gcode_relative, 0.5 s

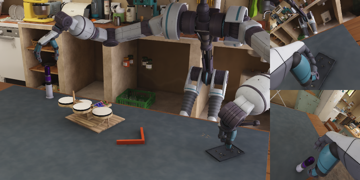R 578 -819 1021, 0 1 -100, 73 -68 -1, 75, tips 21 10 153, 33 106 155, 9 106 154. L 731 305 789, -4 2 -100, 91 41 -3, 0, tips 24 -45 133, 27 -72 136, 9 -54 93. Base. Camera 2017 472 1547, -84 -41 -37, -44 90 0

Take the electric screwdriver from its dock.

T1 G91 G1 X-0.5 Y-4.3 Z-1.0 A0.1 B0.0 C-1.0 S75.9
